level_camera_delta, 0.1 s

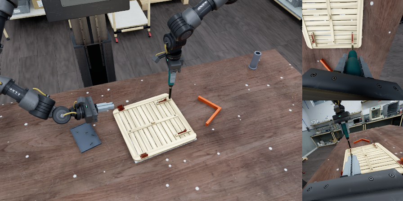R -168 857 744, 90 18 39, 40 0 -92, 2. L 102 830 901, 0 100 0, -17 0 99, 34. Base. Camera 1007, 1 74 67, 100 -1 0

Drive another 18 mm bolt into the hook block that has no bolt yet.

R508497500501500498501 L500504501500500500466 B500500500
